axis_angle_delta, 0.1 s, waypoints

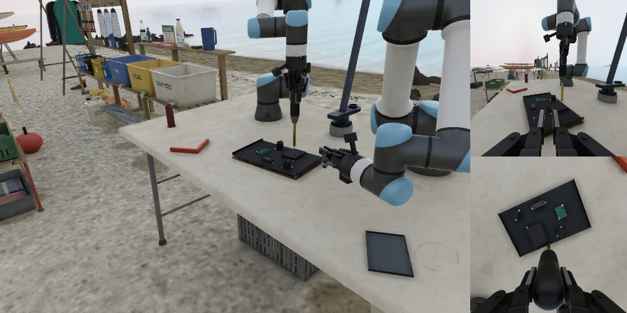R 309 5 244, 1 0 -100, -26 -97 0, 36. L 454 279 141, -26 -97 0, -97 26 0, 11. Camera 1263 898 590, -54 -73 -41, -79 61 -6

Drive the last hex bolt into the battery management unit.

right rotation: 0.12 0.99 -0.10 0.8; gripper: 2.1
left position: 0.0 0.0 0.0
